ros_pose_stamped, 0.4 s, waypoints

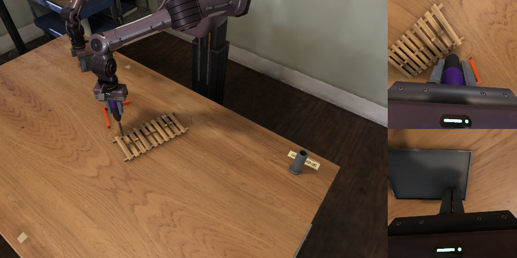R 325 -527 16, 6 -3 -100, 44 90 0, 2. L 541 5 172, 0 0 -100, 51 -86 0, 31. Base. Camera 994 727 964, -53 -40 -75, -61 79 1
right_pose: {position: {x: 0.3251, y: -0.5273, z: 0.0157}, orientation: {x: 0.226, y: 0.973, z: -0.008, w: 0.034}}
right_gripper: {position: 0.0016}
left_pose: {position: {x: 0.5405, y: 0.0048, z: 0.1719}, orientation: {x: 0.965, y: 0.263, z: 0.002, w: 0.000}}
left_gripper: {position: 0.0310}
base: {forward: 0.0000, left: 0.0000, turn_left: 0.000}

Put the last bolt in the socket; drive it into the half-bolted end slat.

right_pose: {position: {x: 0.3258, y: -0.5232, z: 0.0298}, orientation: {x: 0.209, y: 0.977, z: -0.006, w: 0.037}}
right_gripper: {position: 0.0000}
left_pose: {position: {x: 0.5410, y: 0.0044, z: 0.1692}, orientation: {x: 0.965, y: 0.263, z: 0.002, w: 0.001}}
left_gripper: {position: 0.0000}
